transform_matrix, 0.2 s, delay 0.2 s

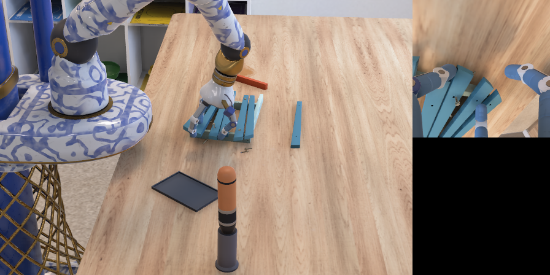R 363 87 50, -30 4 -95, -94 13 31, 71, tips 0 -45 146, 37 22 146, -37 22 146. Base. Camera 485 -1508 903, -6 87 -48, 100 7 0
matrix: -0.136 -0.943 -0.304 0.363 -0.991 0.131 0.038 0.087 0.004 0.306 -0.952 0.050; gripper: 0.071; thumb: 0.000 -0.045 0.146; index: 0.037 0.022 0.146; middle: -0.037 0.022 0.146
base: 0.000 0.000 0.000

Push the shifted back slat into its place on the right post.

matrix: -0.136 -0.943 -0.305 0.358 -0.991 0.130 0.039 0.088 0.003 0.307 -0.952 0.050; gripper: 0.070; thumb: 0.000 -0.042 0.146; index: 0.038 0.022 0.146; middle: -0.037 0.022 0.147
